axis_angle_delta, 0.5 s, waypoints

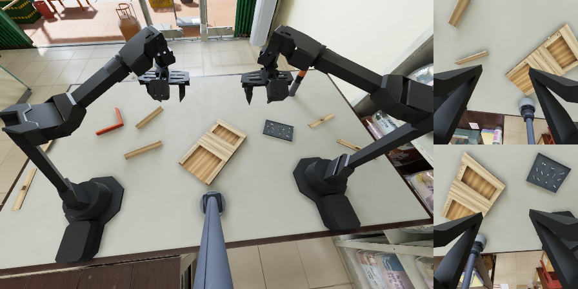R 292 -197 260, -2 0 -100, -3 -100 1, 66. L 338 121 256, 1 9 -100, -2 -100 -9, 66. Head -6 60. Camera -94 -7 652, 50 -5 -87, -10 -100 0

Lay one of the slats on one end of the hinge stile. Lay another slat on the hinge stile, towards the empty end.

right position: 0.8 -3.5 -1.8; rotation: 0.02 0.05 1.00 3.9; gripper: 3.4
left position: -0.8 2.3 -3.0; rotation: -0.01 0.11 -0.99 12.4; gripper: 2.7
